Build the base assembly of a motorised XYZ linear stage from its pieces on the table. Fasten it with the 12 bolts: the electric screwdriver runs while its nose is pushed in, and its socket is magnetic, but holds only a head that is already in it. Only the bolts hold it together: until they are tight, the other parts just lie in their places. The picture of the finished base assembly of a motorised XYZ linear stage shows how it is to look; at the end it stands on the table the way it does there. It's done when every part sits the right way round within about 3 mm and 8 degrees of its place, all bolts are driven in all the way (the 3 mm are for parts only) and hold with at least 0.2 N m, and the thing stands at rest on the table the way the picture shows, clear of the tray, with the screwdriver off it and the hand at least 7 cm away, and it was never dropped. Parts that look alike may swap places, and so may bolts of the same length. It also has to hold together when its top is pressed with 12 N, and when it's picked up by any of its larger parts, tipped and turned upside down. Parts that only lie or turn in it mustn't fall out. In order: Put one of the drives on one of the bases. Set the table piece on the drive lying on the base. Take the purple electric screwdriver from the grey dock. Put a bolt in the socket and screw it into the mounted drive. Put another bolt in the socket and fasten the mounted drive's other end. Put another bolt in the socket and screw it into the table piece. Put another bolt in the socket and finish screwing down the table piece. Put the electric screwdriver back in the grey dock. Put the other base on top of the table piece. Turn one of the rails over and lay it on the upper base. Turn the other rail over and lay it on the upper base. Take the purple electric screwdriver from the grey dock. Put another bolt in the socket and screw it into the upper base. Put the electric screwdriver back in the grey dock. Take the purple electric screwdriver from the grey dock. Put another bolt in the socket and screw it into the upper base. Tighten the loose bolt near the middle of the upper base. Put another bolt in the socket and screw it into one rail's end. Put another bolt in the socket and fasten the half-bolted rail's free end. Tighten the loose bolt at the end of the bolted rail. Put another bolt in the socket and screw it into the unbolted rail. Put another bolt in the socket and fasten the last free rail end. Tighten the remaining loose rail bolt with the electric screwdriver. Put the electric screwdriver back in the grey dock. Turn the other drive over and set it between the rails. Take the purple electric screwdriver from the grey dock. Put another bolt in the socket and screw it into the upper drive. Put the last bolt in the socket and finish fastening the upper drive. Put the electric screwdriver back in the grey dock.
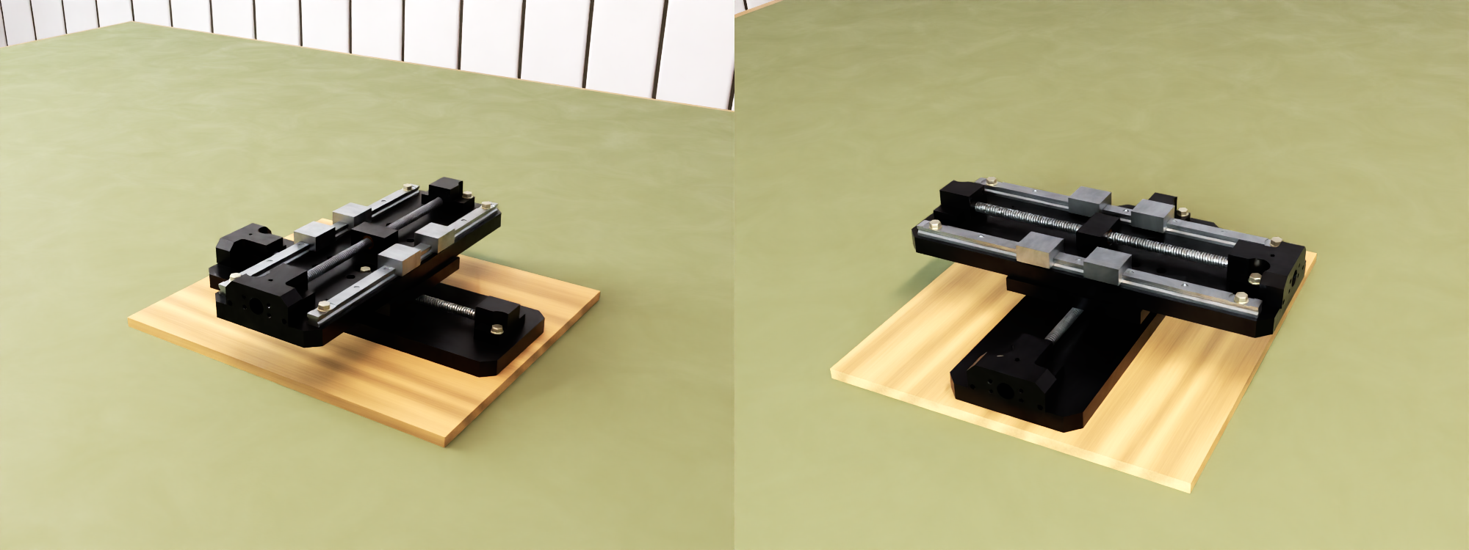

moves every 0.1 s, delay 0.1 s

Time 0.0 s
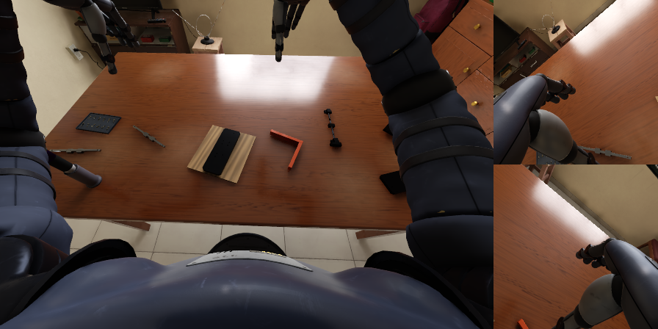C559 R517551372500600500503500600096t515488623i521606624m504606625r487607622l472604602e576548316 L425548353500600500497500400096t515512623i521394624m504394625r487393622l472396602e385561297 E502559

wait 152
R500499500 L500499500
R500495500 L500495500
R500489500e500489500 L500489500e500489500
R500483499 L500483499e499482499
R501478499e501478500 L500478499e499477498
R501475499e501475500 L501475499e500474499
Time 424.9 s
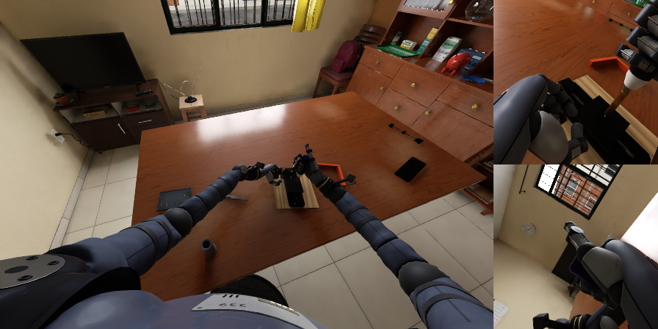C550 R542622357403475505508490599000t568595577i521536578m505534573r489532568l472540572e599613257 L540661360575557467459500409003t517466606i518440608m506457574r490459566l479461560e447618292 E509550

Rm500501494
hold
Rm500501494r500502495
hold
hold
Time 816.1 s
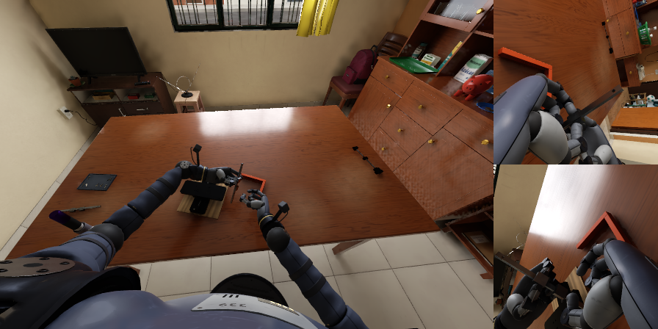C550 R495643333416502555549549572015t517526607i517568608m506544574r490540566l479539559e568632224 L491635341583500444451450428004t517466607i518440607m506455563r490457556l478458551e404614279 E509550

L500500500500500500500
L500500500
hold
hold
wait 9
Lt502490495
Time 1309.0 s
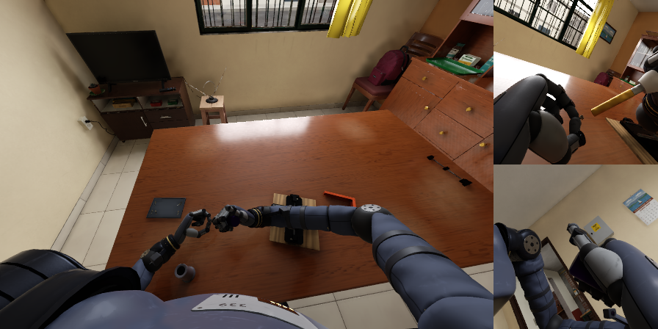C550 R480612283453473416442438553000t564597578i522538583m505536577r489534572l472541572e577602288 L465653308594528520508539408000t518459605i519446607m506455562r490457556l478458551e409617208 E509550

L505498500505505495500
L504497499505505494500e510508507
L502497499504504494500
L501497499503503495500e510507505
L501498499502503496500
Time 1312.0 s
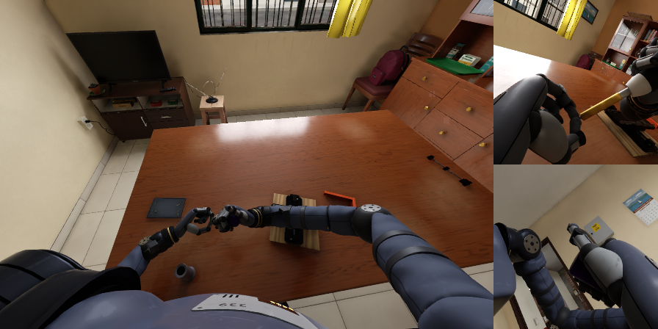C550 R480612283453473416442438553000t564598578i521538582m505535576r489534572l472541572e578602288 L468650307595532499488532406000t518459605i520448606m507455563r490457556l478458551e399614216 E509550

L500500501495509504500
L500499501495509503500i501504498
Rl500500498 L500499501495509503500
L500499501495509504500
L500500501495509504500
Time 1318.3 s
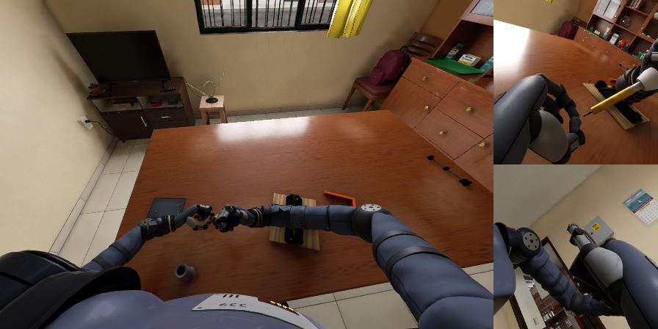C550 R480612283453473416442438553000t563598578i521537581m505535576r489533571l472540572e577602288 L466654308589538475466518408000t518458606i520448607m507455563r490457556l478458551e388611231 E509550

R519482496499501498500i500500493 L506491510499500503500
R532478501497502495500 L516485513499501504500i500504498m500500501
R540487513494503491500 L530481511499501505500t500499499i500501500m500501504r500502503l500502502
R544497523492504488500 L541481508499501507500t499504500i499496501m500501508r500503507l501502506e489491533
R544501526491504487500r500501494 L547485508498501507500t500506501i499495501m500501509r500502508l501502507
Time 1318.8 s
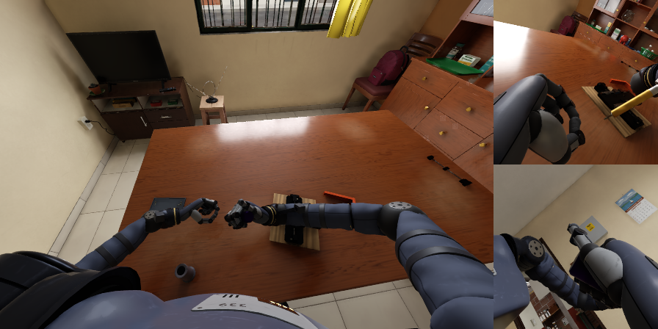C550 R492606284448473419438446557000t563598578i521537581m505535576r489533571l472540572e592594286 L473648312587542473464515408000t518458606i519448607m507455564r490457557l478458552e385609238 E509550

R542502524491504488500l500500498 L546490508498500507500t500507501i499494501l500501505
R540502522492504489500 L543495508499500506500m500501503r500501503
R539502521492503489500m500501493 L541497506499500506500t500503500i500497500m500500502r500500502l500500502
R539502522492503489500 L544500506499501506500
R540502524492503489500l500500498e519476492 L546504509499500506500r500500501
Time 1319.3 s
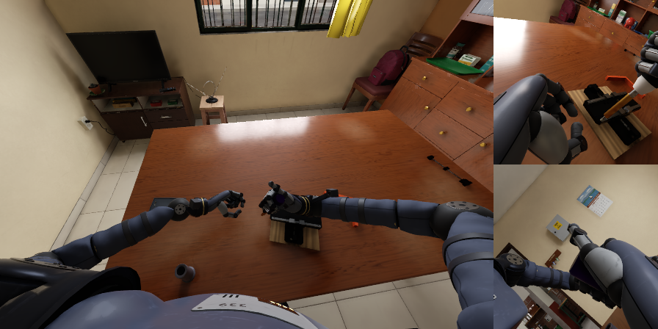C550 R513607298436473428434471569000t563598578i521537581m505534575r489533570l472540571e610582280 L496644316580551470461508408002t518465607i518441608m507457573r490460565l479461559e385607262 E509550

R539503523492504489500i501500493 L547510510499500507500
R536504520492504490500 L545513511499500507500
R523508513495502494500l500500497 L540514509499500506500
R508511505498500498500 L533515505499500505500
R499509500 L519514502499500504500
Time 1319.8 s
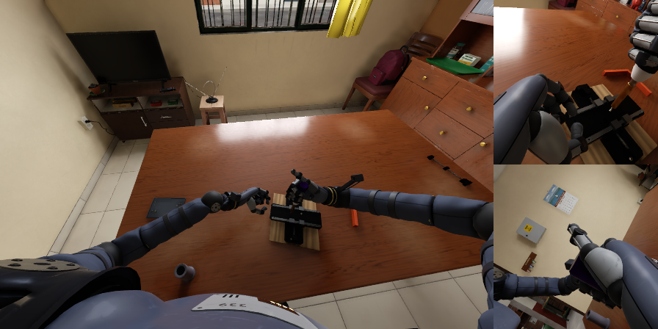C550 R532609309427475436436493576000t563598578i521536581m505534575r489533570l472539571e617573276 L520649321574559468459501409003t518466606i518440608m507456574r490460566l479461560e408621269 E509550

R498503499 L507512501500500502500
R499500499501500499500 L501507500
hold
hold
L499500500
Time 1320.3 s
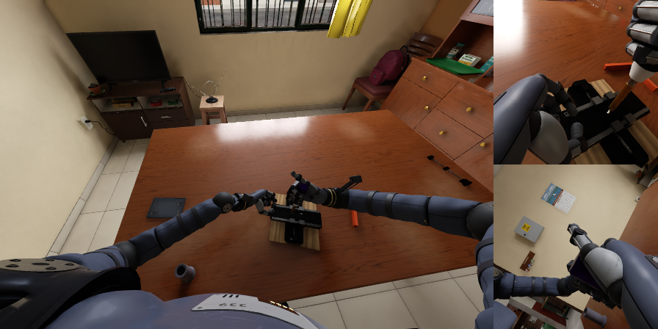C550 R532612309427475436435494576000t563598578i521536580m505534575r489532570l472539571e617574276 L526654322572561467459499409003t518466606i518440608m507456574r490460566l479461560e414624270 E509550

hold
hold
hold
hold
hold
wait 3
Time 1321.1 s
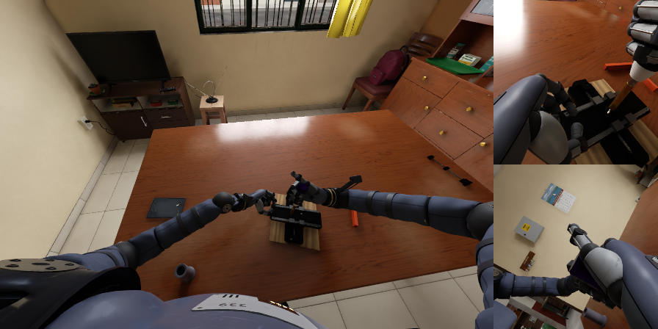C550 R532612309427475436435494576000t563598578i521536580m505534575r489532570l472539571e617574276 L525654322572561468459499409003t518466606i518440608m507456574r490460566l479461560e414624270 E509550

hold
hold
hold
hold
hold
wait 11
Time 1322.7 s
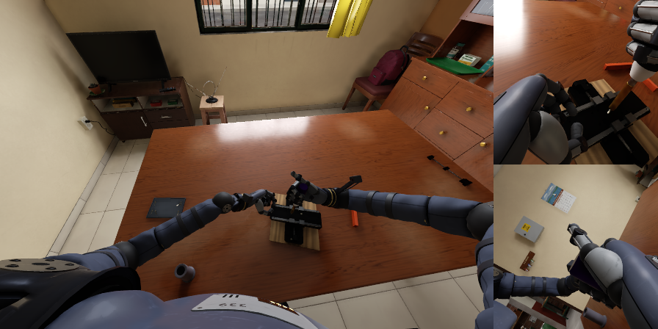C550 R532612309427475436435494576000t563598578i521536580m505534575r489532570l472539571e617574276 L525654322572561468459499409003t518466606i518440608m507456574r490460566l479461560e414624270 E509550

hold
hold
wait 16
R499501499
R497504497
R496507496
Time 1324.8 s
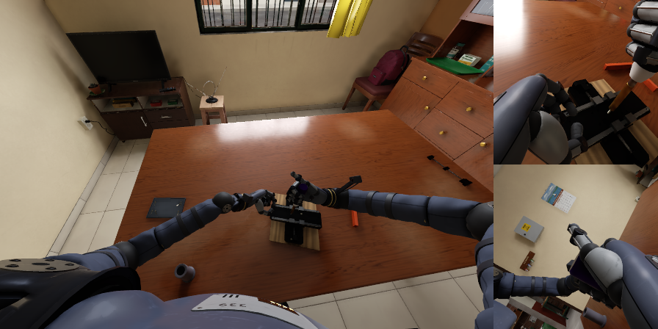C550 R532612309427475436435494576000t563598578i521536580m505534575r489532570l472539571e617574276 L525654322572561468459499409003t518466606i518440608m507456574r490460566l479461560e414624270 E509550

R497508497
R498506498
R499503499
hold
hold
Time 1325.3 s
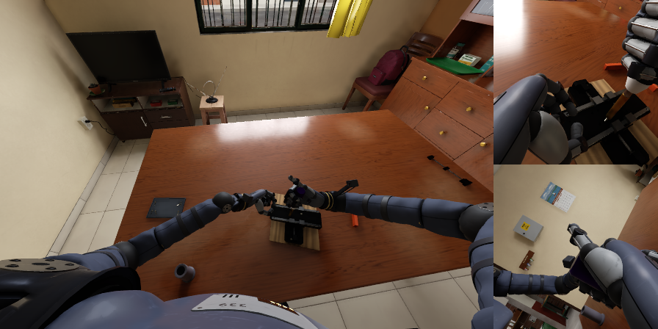C550 R530616308427475436435494576000t563598578i521536580m505534575r489532570l472539571e615576277 L525654322572561468459499409003t518466606i518440608m507456574r490460566l479461560e414624270 E509550

hold
hold
hold
hold
hold
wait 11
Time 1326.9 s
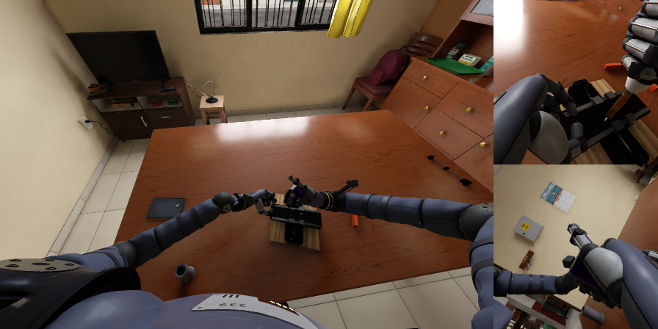C550 R530615308427475436435494576000t563598578i521536580m505534575r489532570l472539571e615576277 L525654322572561468459499409003t518466606i518440608m507456574r490460566l479461560e414624270 E509550

hold
hold
hold
hold
hold
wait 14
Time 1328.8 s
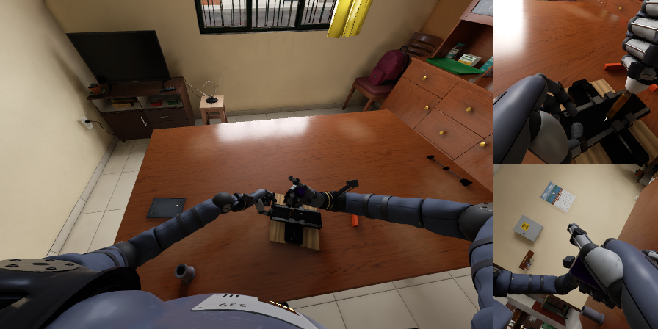C550 R530615308427475436435494576000t563598578i521536580m505534575r489532570l472539571e615576277 L525654322572561468459499409003t518466606i518440608m507456574r490460566l479461560e414624270 E509550

hold
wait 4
R500502499
R501504499
R501503499
R501501500
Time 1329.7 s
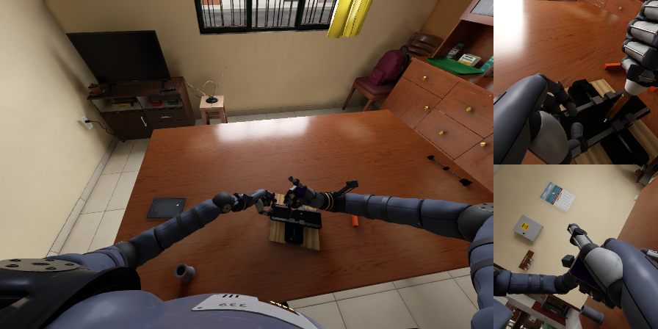C550 R531616308427475436435494576000t563598578i521536580m505534575r489532570l472539571e615577277 L525654322572561468459499409003t518466606i518440608m507456574r490460566l479461560e414624270 E509550

R501501500
R501501500
R501501500
R501501500
R500501500
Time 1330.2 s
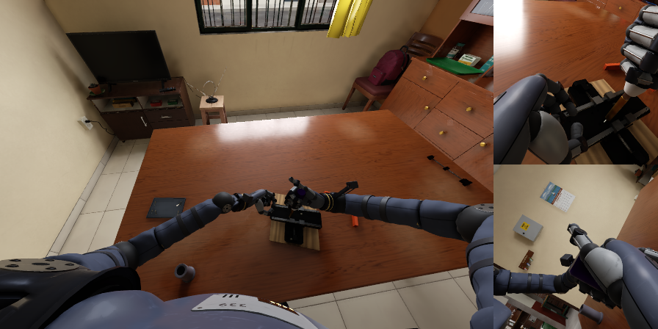C550 R531617308427475436435494576000t563598578i521536580m505534575r489532570l472539571e615578277 L525654322572561468459499409003t518466606i518440608m507456574r490460566l479461560e414624270 E509550

R499501500
hold
hold
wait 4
R500500500
hold
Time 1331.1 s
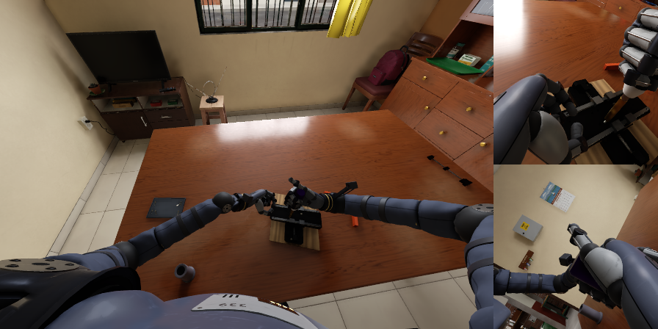C550 R531618308427475436435494576000t563598578i521536580m505534575r489532570l472539571e615578277 L525654322572561468459499409003t518466606i518440608m507456574r490460566l479461560e414624270 E509550

R500501500
hold
hold
hold
hold
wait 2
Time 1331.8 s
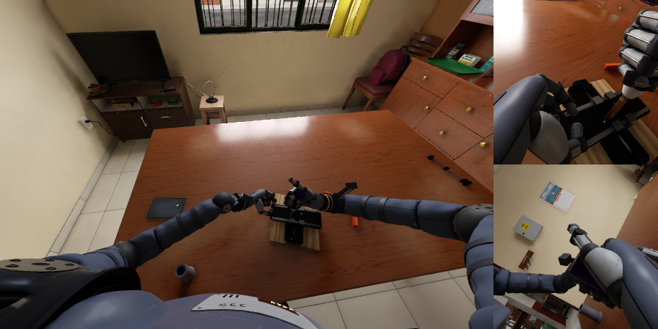C550 R531618308427475436435494576000t563598578i521536580m505534575r489532570l472539571e614578277 L525654322572561468459499409003t518466606i518440608m507456574r490460566l479461560e414624270 E509550

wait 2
R500500499
R500501499
R499502499
R499502500i500500493
R499502500
R500503500
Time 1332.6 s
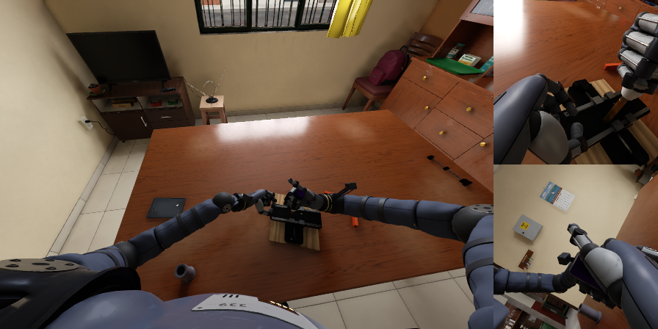C550 R531619308427475436435494576000t563598578i521536580m505534575r489532570l472539571e614579277 L525654322572561468459499409003t518466606i518440608m507456574r490460566l479461560e414624270 E509550

R500504500
R500506500m500502493
R500506500
R500505499
R500505499
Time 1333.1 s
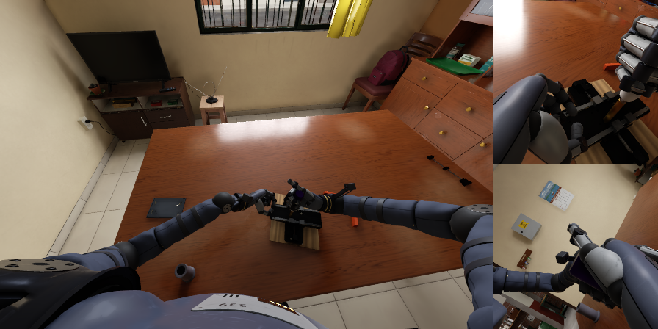C550 R531620308427476436435494576000t563598578i521536580m505534575r489532570l472539571e614579277 L525654322572561468459499409003t518466606i518440608m507456574r490460566l479461560e414624270 E509550

R500505500
hold
hold
hold
hold
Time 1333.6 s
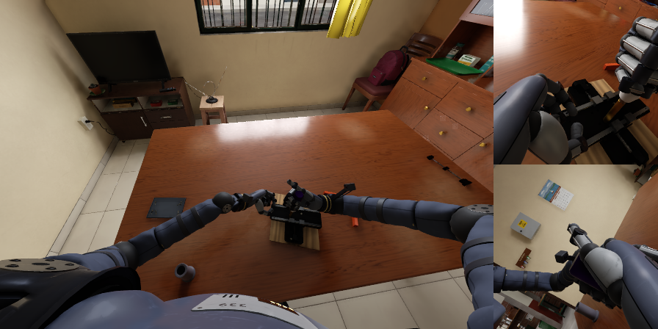C550 R530620308427477436435494576000t563598578i521536580m505534575r489532570l472539571e614579278 L525654322572561468459499409003t518466606i518440608m507456574r490460566l479461560e414624270 E509550

hold
hold
hold
hold
hold
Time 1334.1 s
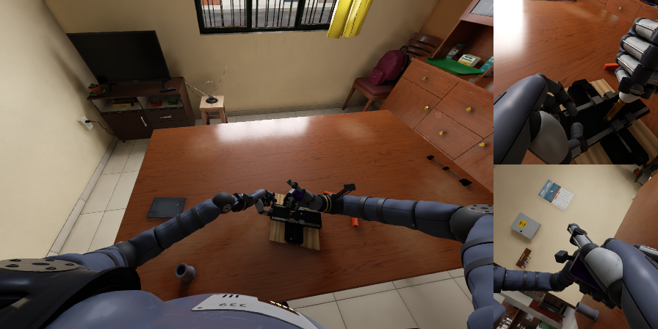C550 R530621308427477436435494576000t563598578i521536580m505534575r489532570l472539571e614579277 L525654322572561468459499409003t518466606i518440608m507456574r490460566l479461560e414624270 E509550

hold
R501504501
hold
hold
R501504500
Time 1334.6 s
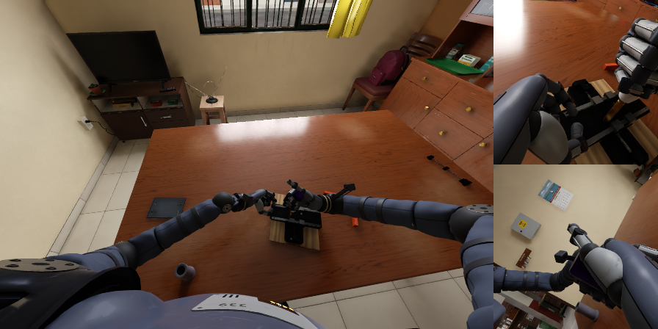C550 R531621308427477436435494576000t563598578i521536580m505534575r489532570l472539571e614579278 L525654322572561468459499409003t518466606i518440608m507456574r490460566l479461560e414624270 E509550

hold
hold
R500504500
hold
hold
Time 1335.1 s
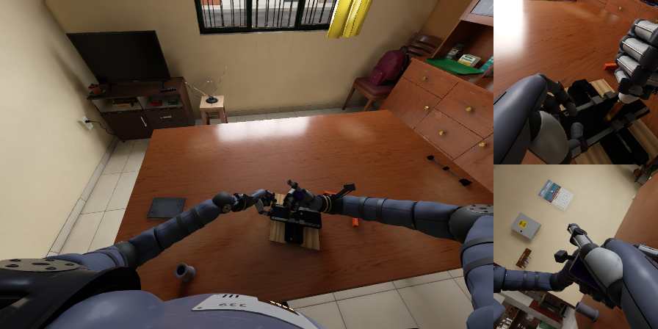C550 R530621308427477436435494576000t563598578i521536580m505534575r489532570l472539571e614580277 L525654322572561468459499409003t518466606i518440608m507456574r490460566l479461560e414624270 E509550

R501504500
hold
hold
R500504501
hold
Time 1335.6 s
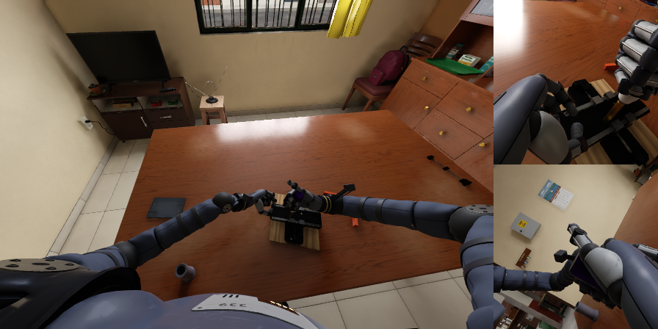C550 R531621308427477436435494576000t563598578i521536580m505534575r489532570l472539571e614580277 L525654322572561468459499409003t518466606i518440608m507456574r490460566l479461560e414624270 E509550

hold
R501504500
hold
hold
hold
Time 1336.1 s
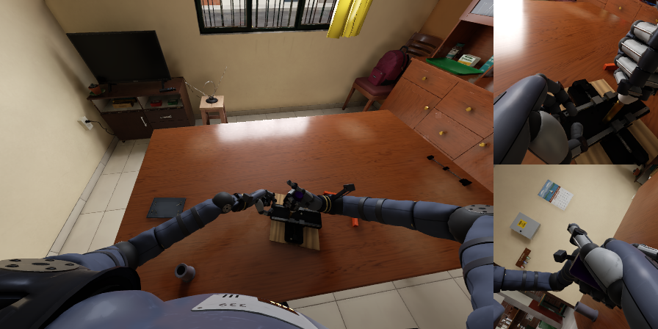C550 R530621308427477436435494576000t563598578i521536580m505534575r489532570l472539571e614580278 L525654322572561468459499409003t518466606i518440608m507456574r490460566l479461560e414624270 E509550

hold
hold
hold
hold
hold
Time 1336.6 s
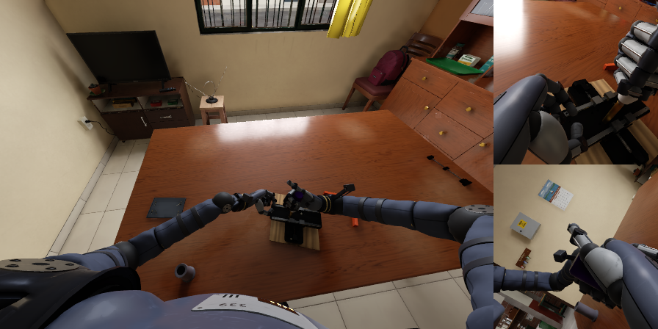C550 R530621308427477436435494576000t563598578i521536580m505534575r489532570l472539571e613580278 L525654322572561468459499409003t518466606i518440608m507456574r490460566l479461560e414624270 E509550

R501504500
hold
hold
Ri500500493m500502493r499501495l500500497
Rm500502493r499501494
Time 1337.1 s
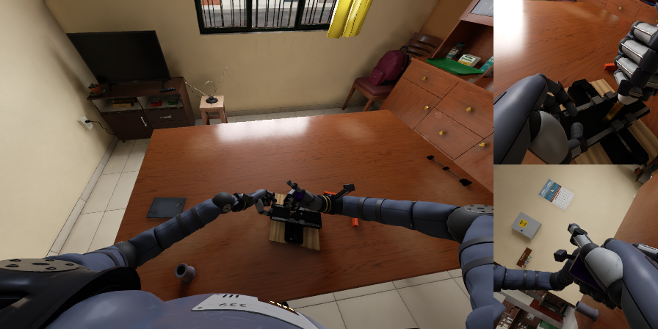C550 R531622307427477435435494575000t563598578i521535580m505533574r489532570l472539571e613580278 L525654322572561468459499409003t518466606i518440608m507456574r490460566l479461560e414624270 E509550

hold
hold
R500504500
hold
hold
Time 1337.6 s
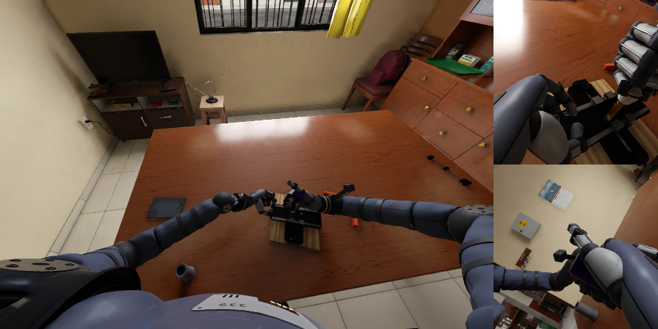C550 R530622307427477436435494576000t563598578i521535579m505533574r489531569l472538571e613580278 L525654322572561468459499409003t518466606i518440608m507456574r490460566l479461560e414624270 E509550

R501504500
hold
R501503500
R502500501
R502499501
